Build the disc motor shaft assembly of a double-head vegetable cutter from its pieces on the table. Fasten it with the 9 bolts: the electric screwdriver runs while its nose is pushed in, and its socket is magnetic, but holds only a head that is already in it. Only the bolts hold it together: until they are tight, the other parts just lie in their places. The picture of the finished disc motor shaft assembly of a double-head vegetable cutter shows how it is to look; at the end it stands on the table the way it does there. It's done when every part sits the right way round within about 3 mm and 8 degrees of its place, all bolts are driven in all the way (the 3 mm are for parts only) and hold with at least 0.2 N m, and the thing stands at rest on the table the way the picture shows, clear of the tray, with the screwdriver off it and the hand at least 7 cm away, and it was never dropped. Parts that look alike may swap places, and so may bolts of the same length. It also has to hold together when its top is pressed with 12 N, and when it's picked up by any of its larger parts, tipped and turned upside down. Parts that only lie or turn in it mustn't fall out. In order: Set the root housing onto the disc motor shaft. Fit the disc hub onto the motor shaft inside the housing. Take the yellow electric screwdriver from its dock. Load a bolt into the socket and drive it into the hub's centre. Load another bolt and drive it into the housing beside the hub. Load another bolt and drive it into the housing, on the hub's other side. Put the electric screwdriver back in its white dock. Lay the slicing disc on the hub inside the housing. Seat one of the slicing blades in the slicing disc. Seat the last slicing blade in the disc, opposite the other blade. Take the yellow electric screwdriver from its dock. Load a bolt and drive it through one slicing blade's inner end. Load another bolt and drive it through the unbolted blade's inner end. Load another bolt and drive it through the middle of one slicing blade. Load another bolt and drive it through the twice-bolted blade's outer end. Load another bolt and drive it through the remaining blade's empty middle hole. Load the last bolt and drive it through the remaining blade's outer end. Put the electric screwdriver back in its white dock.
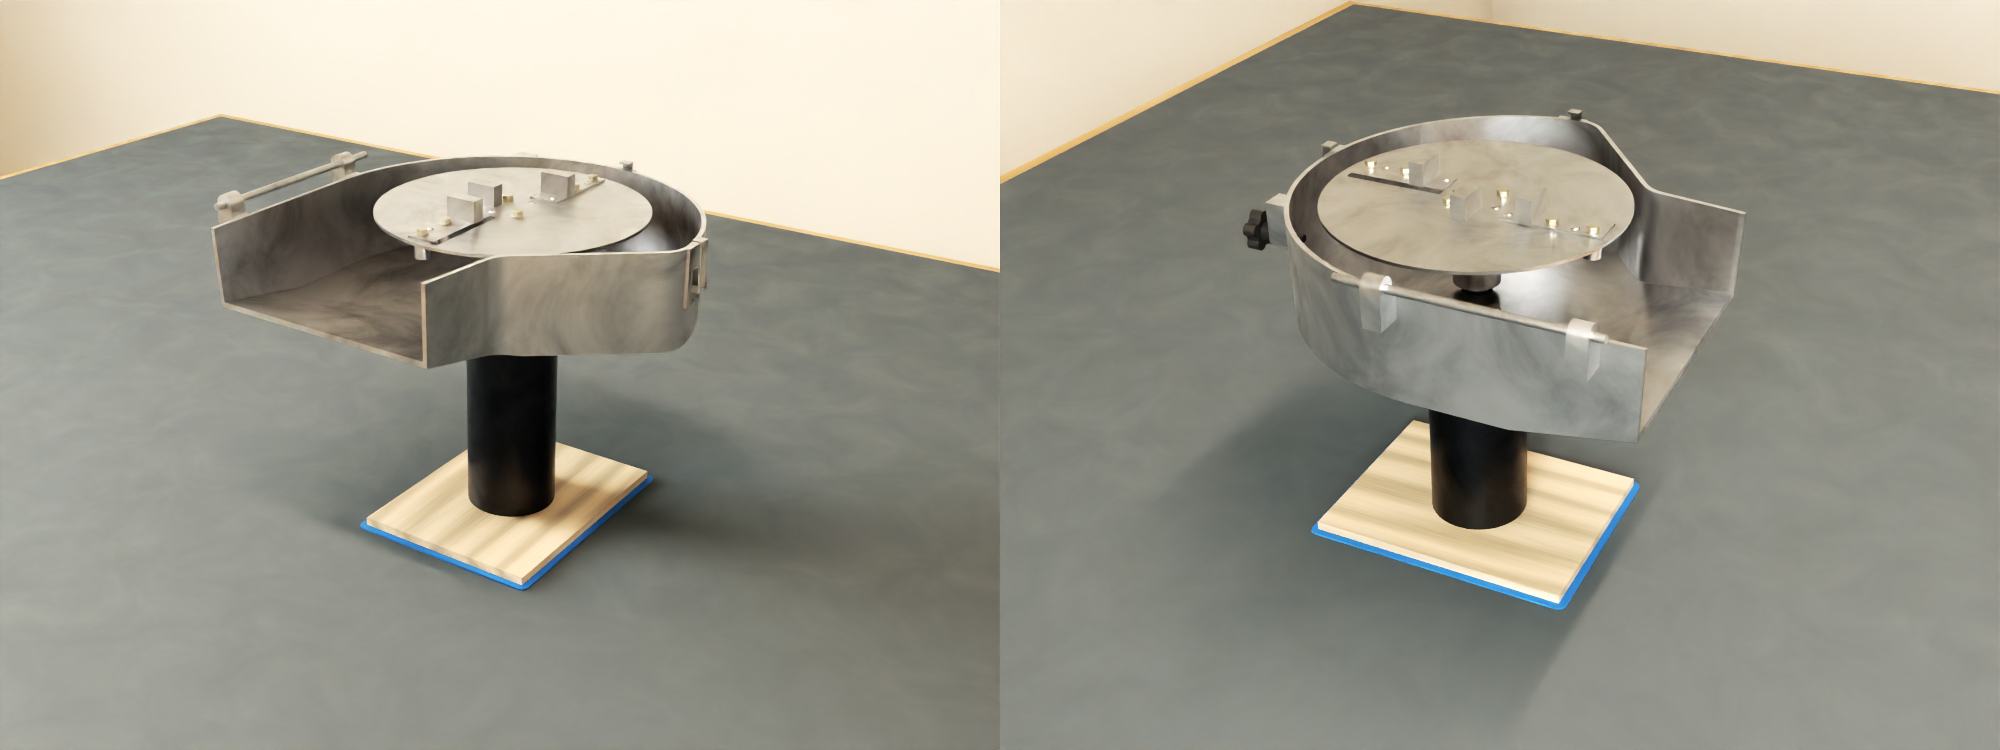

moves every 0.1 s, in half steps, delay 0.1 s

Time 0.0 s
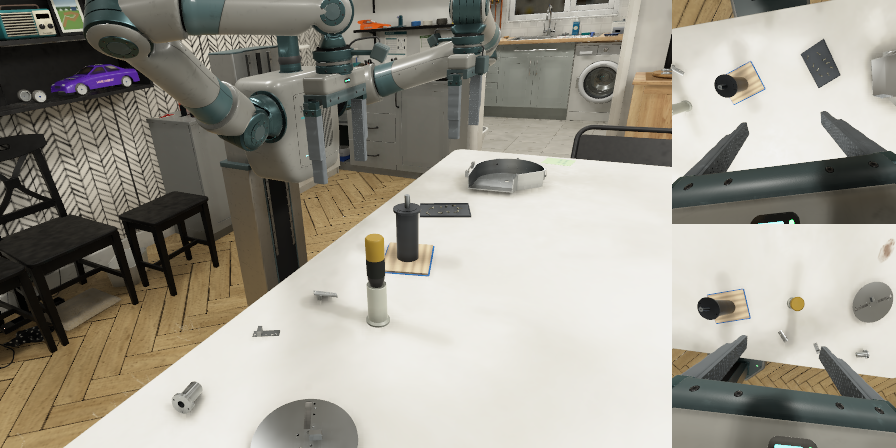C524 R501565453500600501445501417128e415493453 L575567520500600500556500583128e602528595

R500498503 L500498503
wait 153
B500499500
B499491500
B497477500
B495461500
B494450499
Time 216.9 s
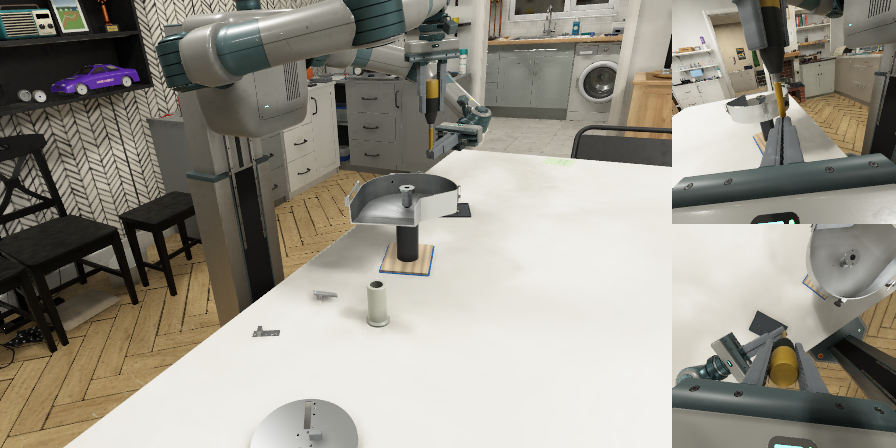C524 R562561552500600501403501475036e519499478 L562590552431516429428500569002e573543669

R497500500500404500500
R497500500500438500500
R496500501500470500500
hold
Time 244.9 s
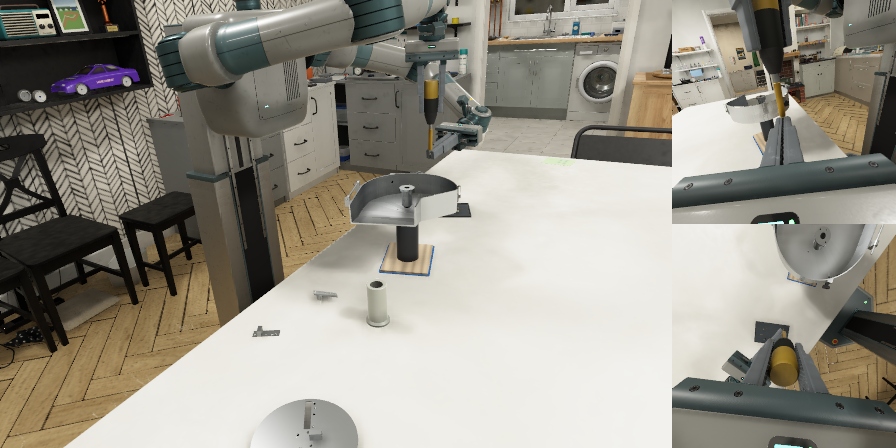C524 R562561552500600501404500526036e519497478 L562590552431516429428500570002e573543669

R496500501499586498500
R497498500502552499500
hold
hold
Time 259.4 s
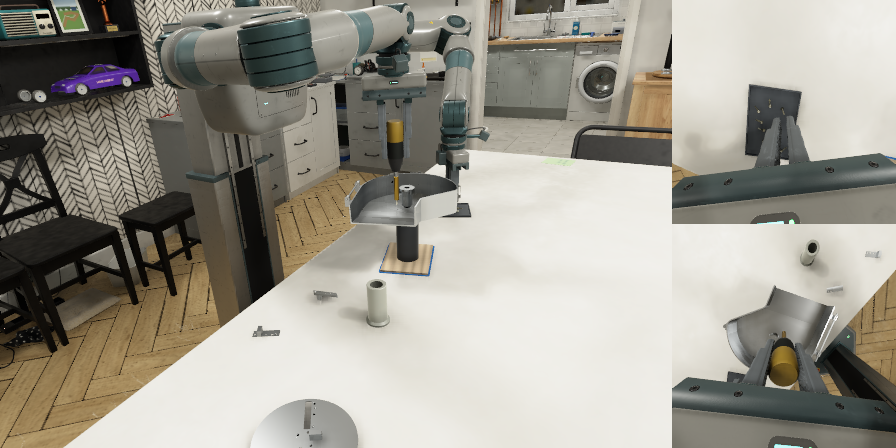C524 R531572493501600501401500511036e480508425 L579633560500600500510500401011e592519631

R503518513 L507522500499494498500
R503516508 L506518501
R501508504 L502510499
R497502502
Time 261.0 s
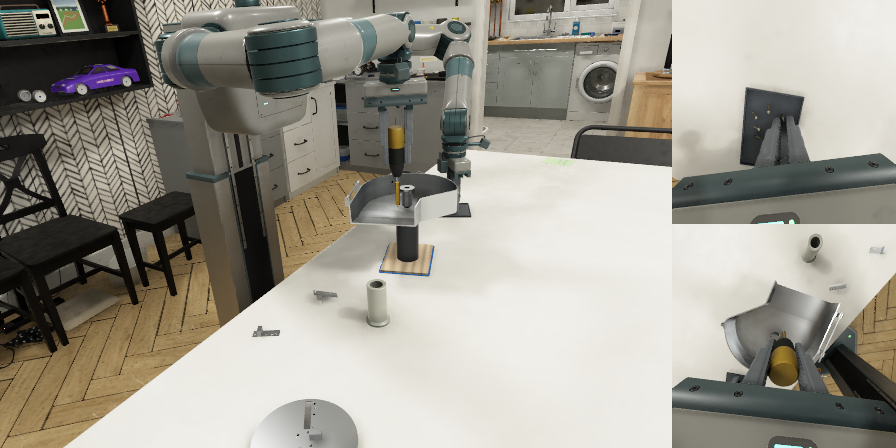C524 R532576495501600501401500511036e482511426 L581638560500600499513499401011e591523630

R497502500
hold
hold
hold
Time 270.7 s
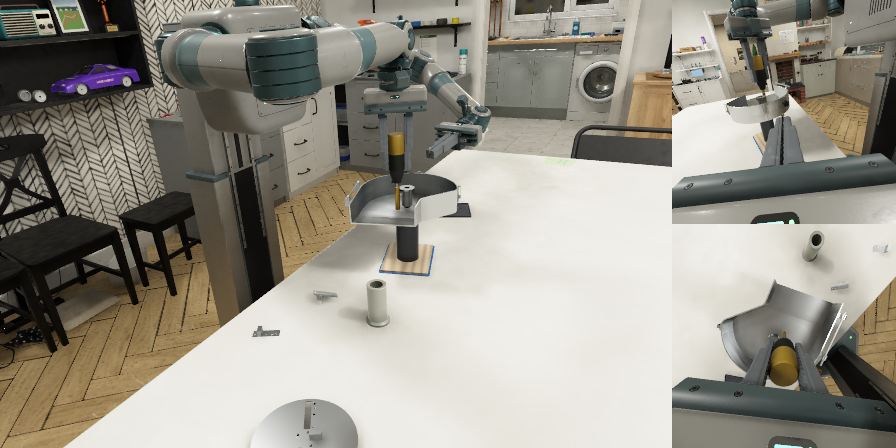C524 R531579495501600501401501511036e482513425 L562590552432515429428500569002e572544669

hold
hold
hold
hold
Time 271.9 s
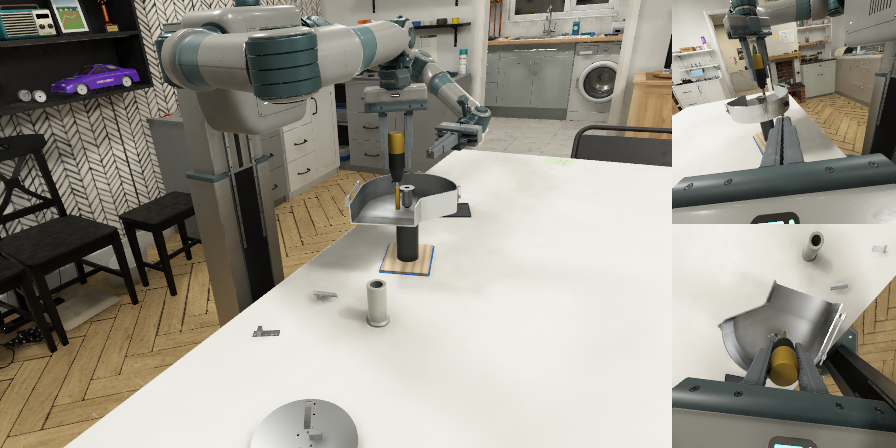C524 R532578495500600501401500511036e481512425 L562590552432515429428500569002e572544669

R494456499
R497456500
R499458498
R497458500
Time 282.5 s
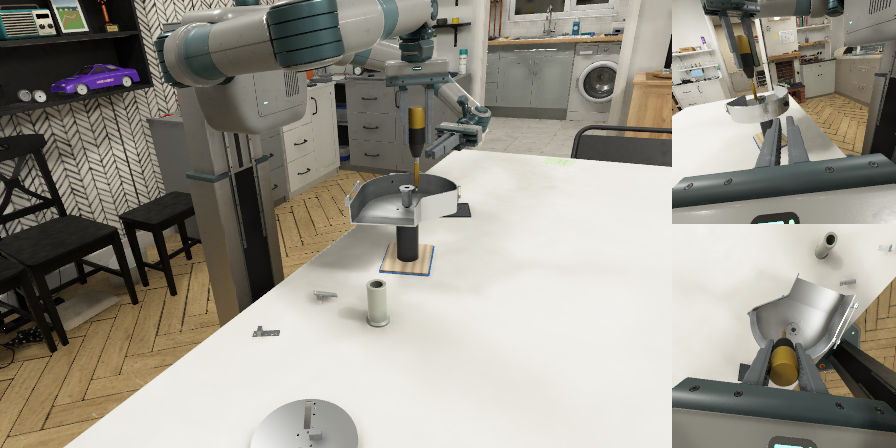C524 R544568500500600501401500511036e490503433 L562590552432515429428500569010e572543669

R494520499
hold
R497500500
hold
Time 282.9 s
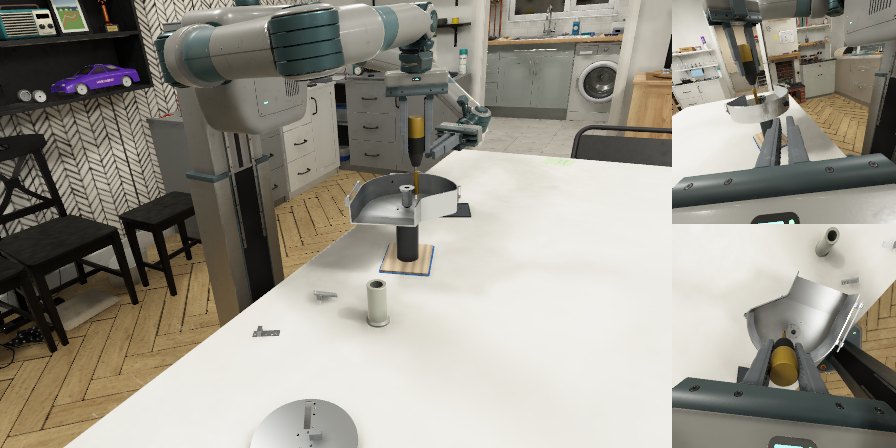C524 R543572500500600502401500511036e490506432 L562590552432515429428500569010e572543669

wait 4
R497502502
R495514506
R495518506
R496516505
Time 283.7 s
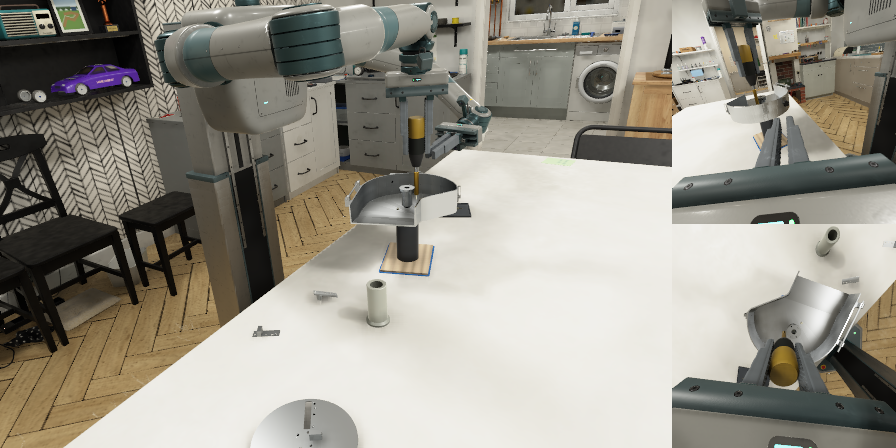C524 R543573500500600502401500512036e490507433 L562590552432515429428500569010e572543669

hold
R498500501
R497498502
R496498501
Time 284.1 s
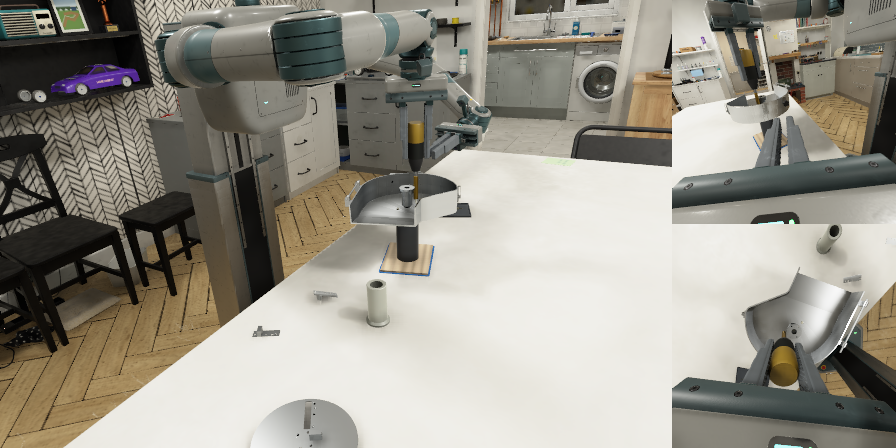C524 R543575501500600502401500511036e491508433 L562590552432515429428500569010e572543669

hold
R495496496
R498496497
R499496498
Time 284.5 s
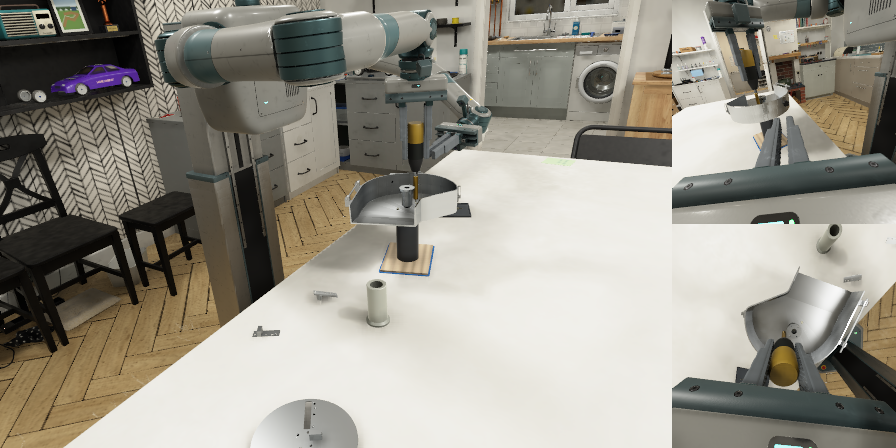C524 R543576501500600502401500511036e491508433 L562590552432515429428500569010e572543669

R500498500
R500498503
R497498502
hold
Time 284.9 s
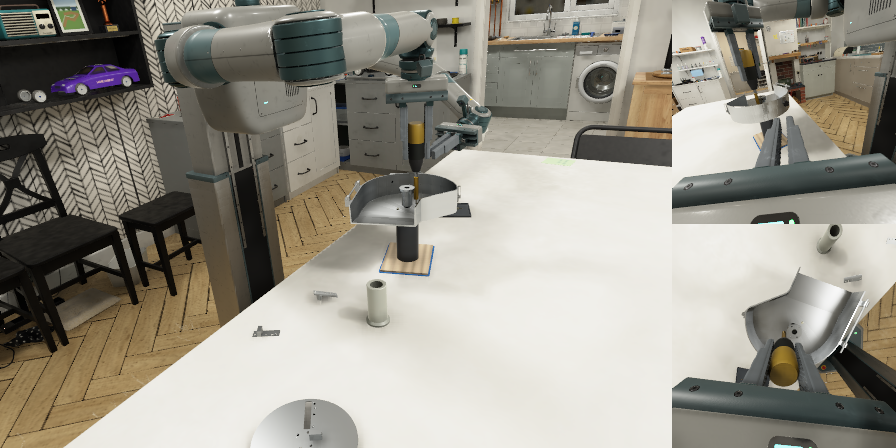C524 R543576501500600502401500511036e491509433 L562590552432515429428500569010e572543669

R494500499
hold
R496502498
hold
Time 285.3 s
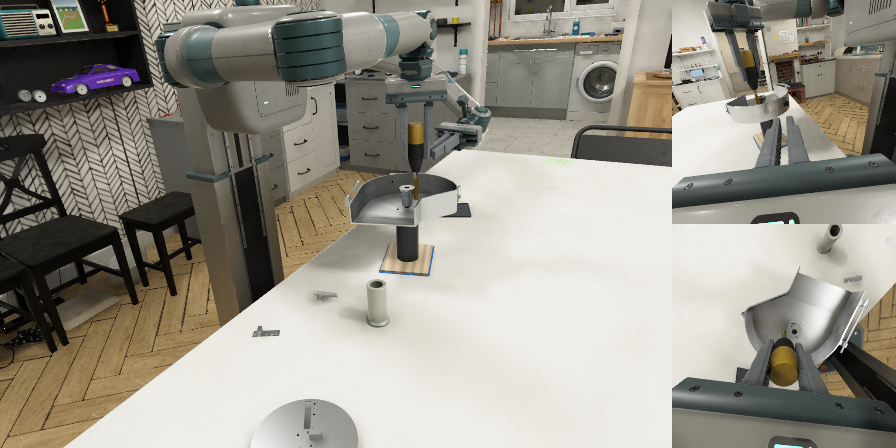C524 R543576501500600501401500511036e491509433 L562590552432515429428500569010e572543669

hold
hold
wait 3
R497500500
R497504500
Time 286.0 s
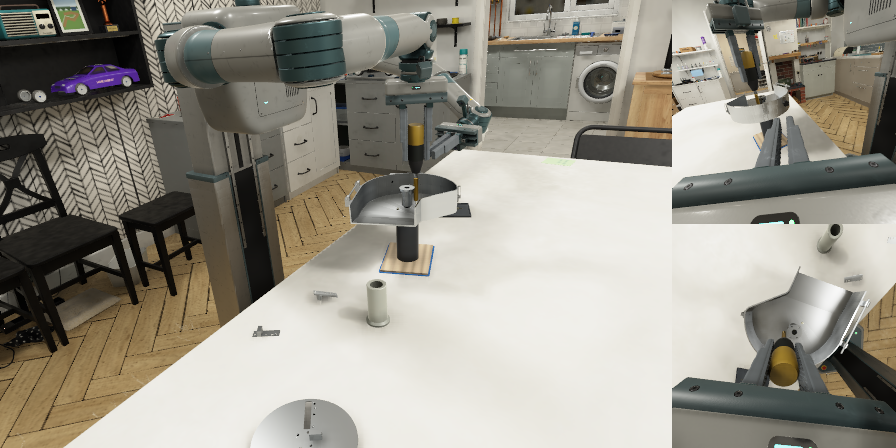C524 R543576501500600502401500511036e491509433 L562590552432515429428500569010e572543669

R497510500
R496512501
R496510501
R494512499
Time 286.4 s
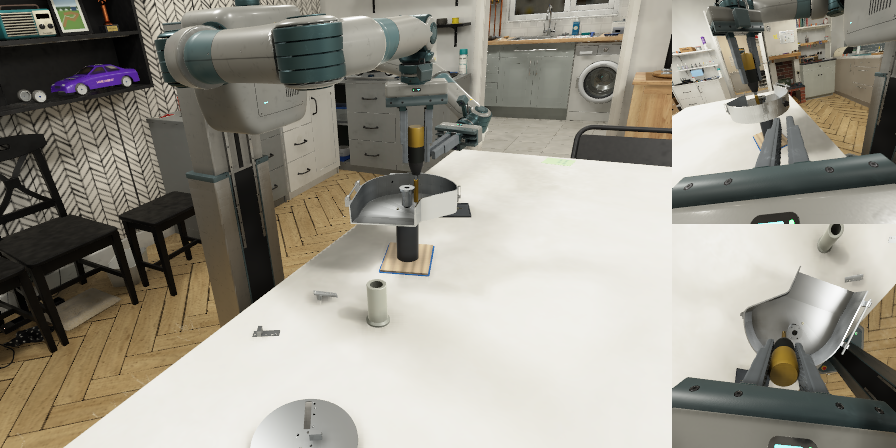C524 R543578501500600501401500512036e491510433 L561590552432515429428500569010e572543669

R496510498
hold
hold
R497508500
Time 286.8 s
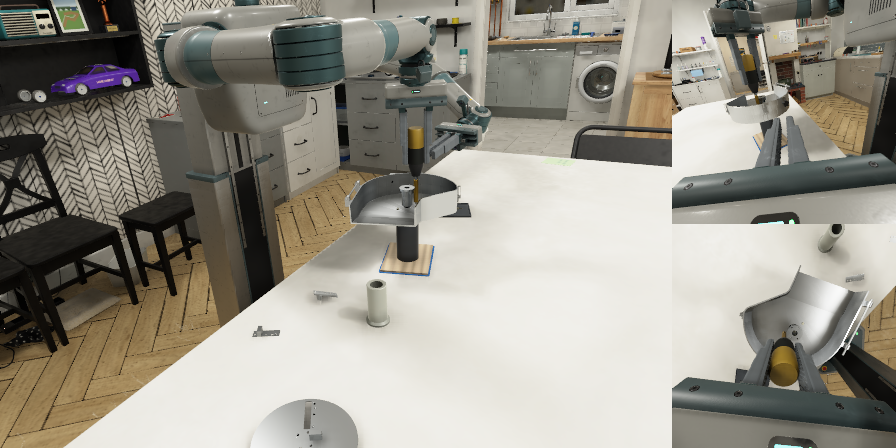C524 R543578501501600502401500511036e491510433 L561590552432515429428500569010e572543669

hold
hold
hold
hold
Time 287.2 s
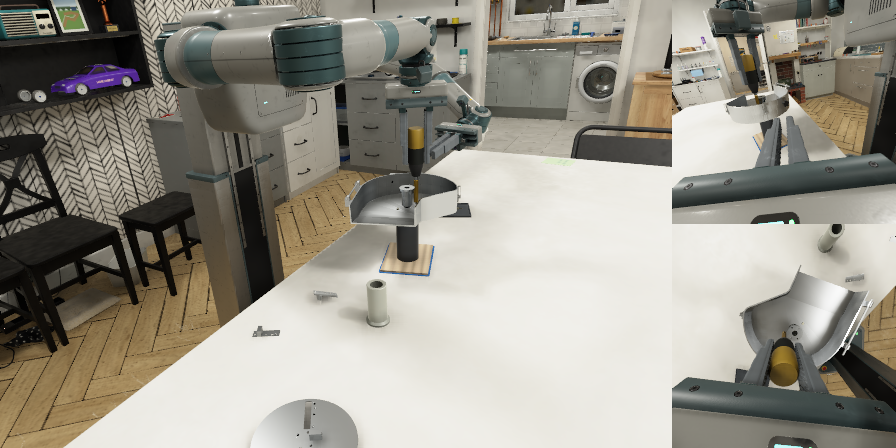C524 R543578501500600501401500511036e491510433 L561590552432515429428500569010e572543669

hold
hold
hold
hold
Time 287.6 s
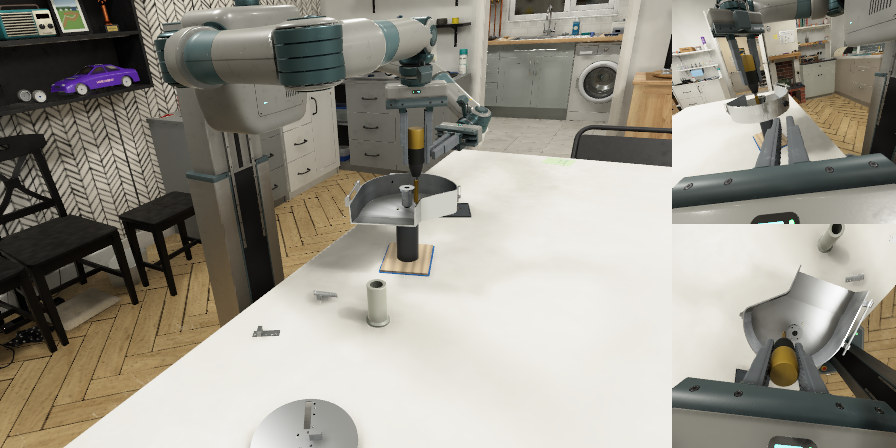C524 R543579501500600501401500511036e491511433 L561590552432515429428500569010e572543669

hold
hold
hold
hold
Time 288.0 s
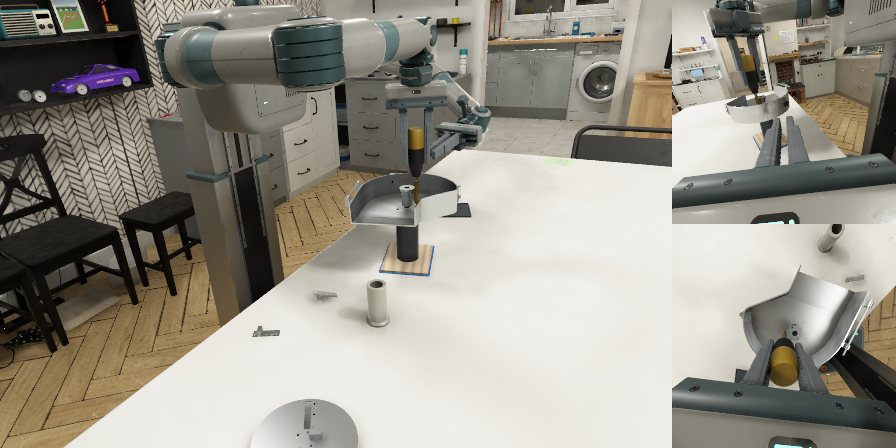C524 R543579501500600501401500511036e491511433 L561590552432515429428500569010e572543669

hold
R497508500
hold
hold
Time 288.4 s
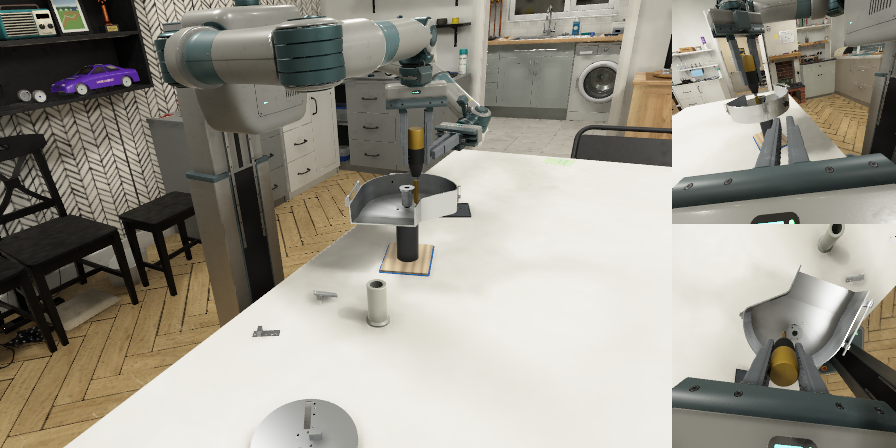C524 R543579501500600501401500511036e491511433 L561590552432515429428500569010e572543669

hold
hold
hold
hold
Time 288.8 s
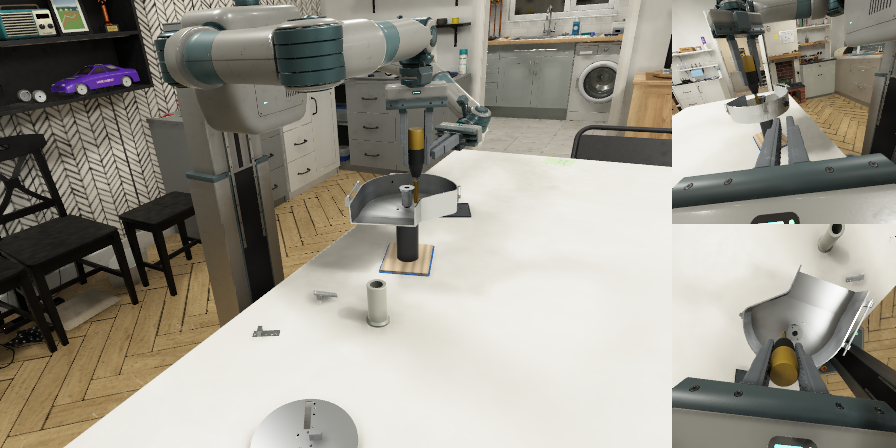C524 R543579501500600501401500511036e491511433 L561590552432515429428500569010e572543669

hold
hold
hold
hold
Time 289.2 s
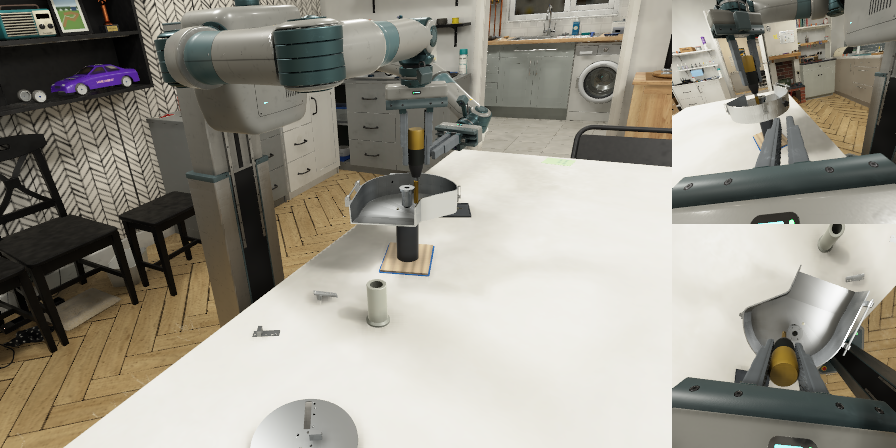C524 R543579501500600501401500511036e491511433 L561590552432515429428500569010e572543669

hold
R496506498
hold
hold
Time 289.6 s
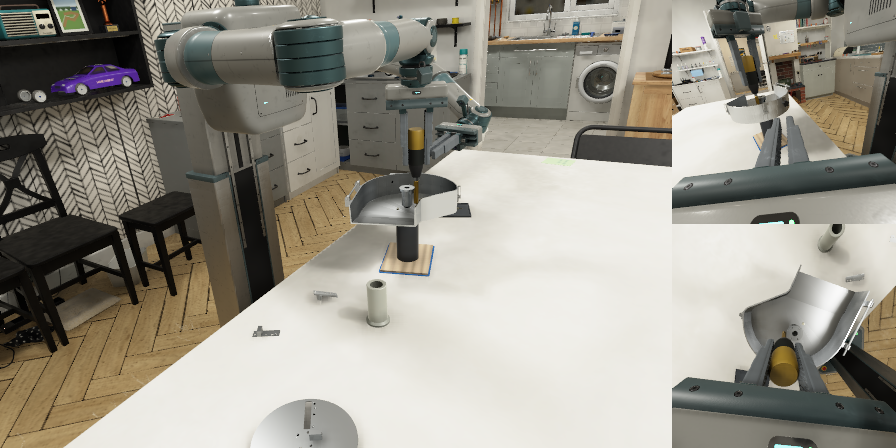C524 R543579501500600501401500511036e491511433 L561590552432515429428500569010e572543669

hold
R497506500
hold
hold
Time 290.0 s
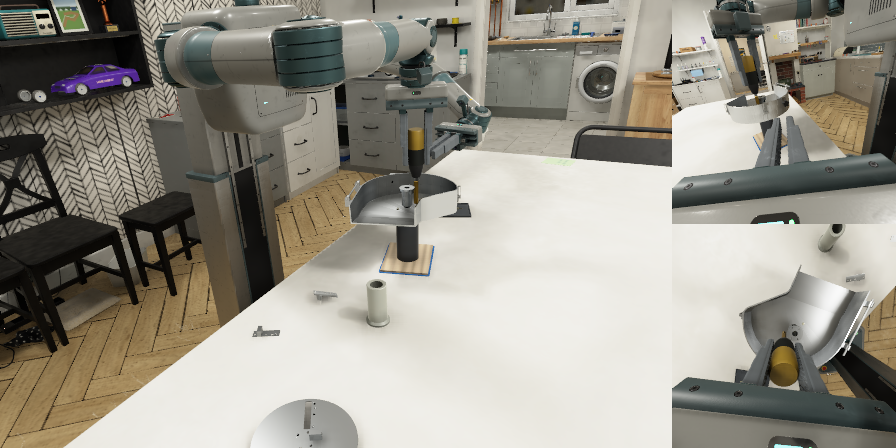C524 R543579501500600502401500511036e491511433 L561590552432515429428500569010e572543669

hold
hold
hold
R497506500
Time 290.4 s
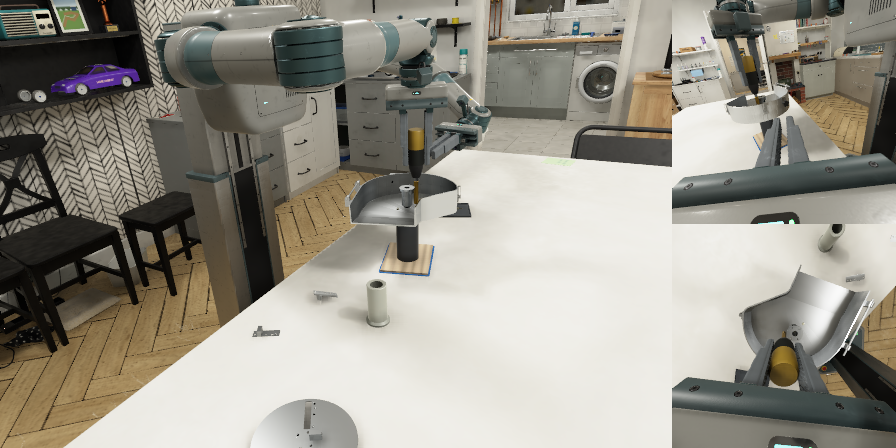C524 R543579501500600502401500511036e491511433 L561590552432515429428500569010e572543669

hold
hold
hold
hold
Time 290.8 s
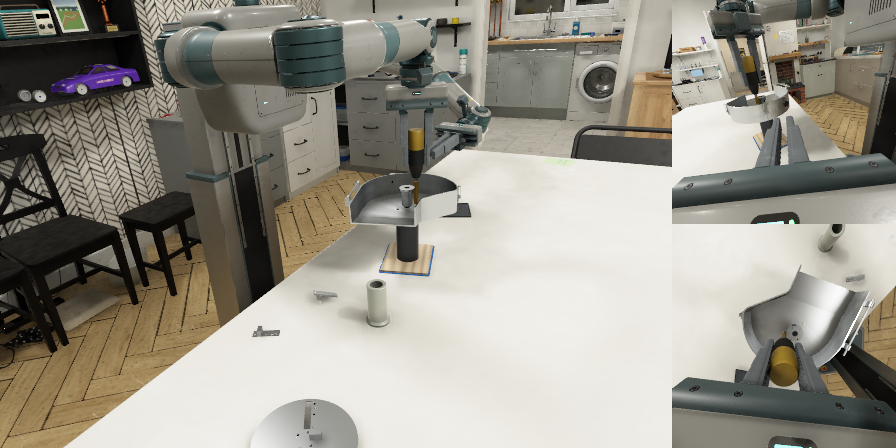C524 R543579501500600501401500511036e491511433 L561590552432515429428500569010e572543669

R497506500
hold
hold
hold
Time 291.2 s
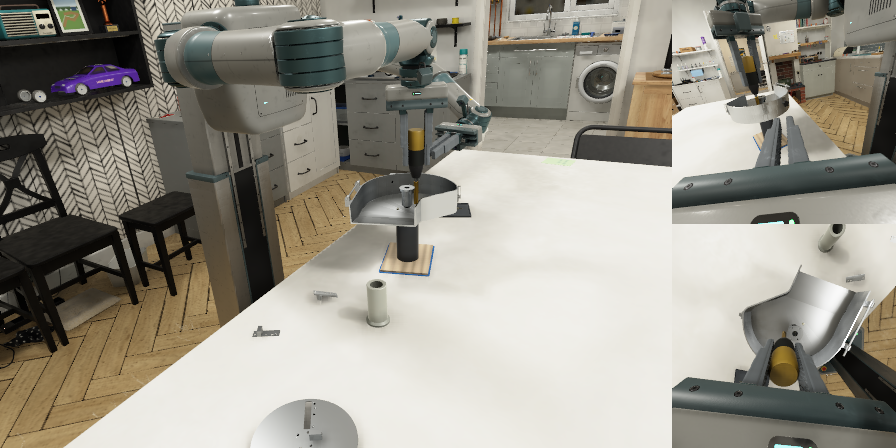C524 R543579501500600501401500511036e491511433 L561590552432515429428500569010e572543669

hold
hold
hold
hold
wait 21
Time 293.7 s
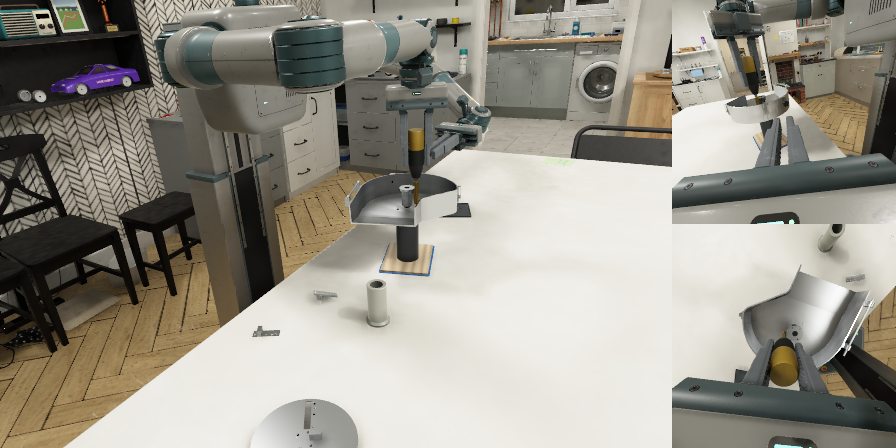C524 R543579501500600501401500511036e491511433 L561590552432515429428500569010e572543669

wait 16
R497500500
R497486500
R497466500
R497442500
R496418501
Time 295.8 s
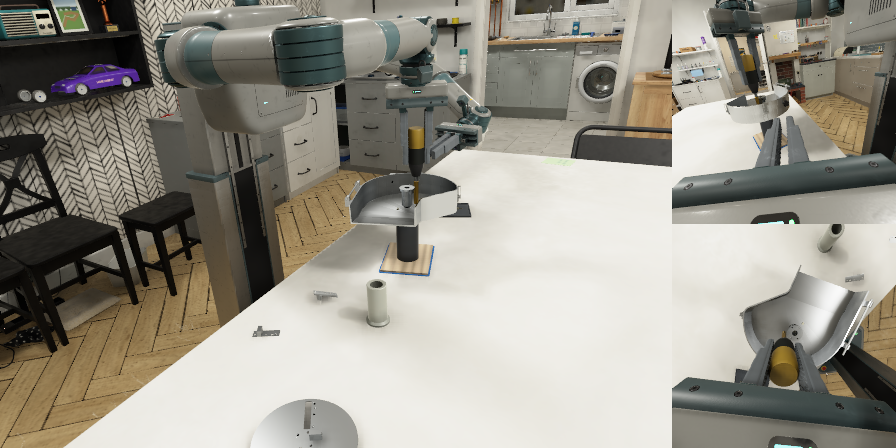C524 R543578501500600501401500511036e491510433 L562590552432515429428500569010e572543669

R494408499
R490412490500504500500
R477428460500522500500
R461448426500540500500e439466456
